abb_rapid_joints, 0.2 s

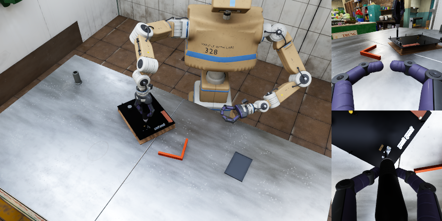R joints 121 34 -131 68 -74 30 54, 482 -399 174, 3 2 -100, 41 91 3, 22, tips 0 -18 145, 0 21 146. L joints 41 39 -78 98 4 15 136, 413 6 110, 34 -94 -3, -94 -34 0, 9, tips 0 13 130, 0 -13 131. Torso joints 440. Base. Camera 1417 -209 1270, -66 -6 -75, -8 100 0
T_ROB_R: MoveAbsJ [120.7,34.0,-130.6,68.1,-74.5,30.1,54.5], vmax, fine, tool0;
T_ROB_R: g_MoveTo 22.2;
T_ROB_R: Set_thumb [0.0,-17.9,145.2];
T_ROB_R: Set_index [0.0,20.9,145.9];
T_ROB_L: MoveAbsJ [40.9,38.5,-78.3,98.2,3.7,15.2,136.3], vmax, fine, tool0;
T_ROB_L: g_MoveTo 9.5;
T_ROB_L: Set_thumb [0.0,13.3,130.2];
T_ROB_L: Set_index [0.0,-12.8,130.6];
Set_torso [439.6];
Set_base [0.0,0.0,0.0];

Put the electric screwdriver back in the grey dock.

T_ROB_R: MoveAbsJ [120.9,34.1,-130.9,67.7,-74.5,31.0,52.9], vmax, fine, tool0;
T_ROB_R: g_MoveTo 7.2;
T_ROB_R: Set_thumb [0.0,9.2,131.2];
T_ROB_R: Set_index [0.0,-20.0,121.0];
T_ROB_L: Set_index [0.0,-12.9,130.6];
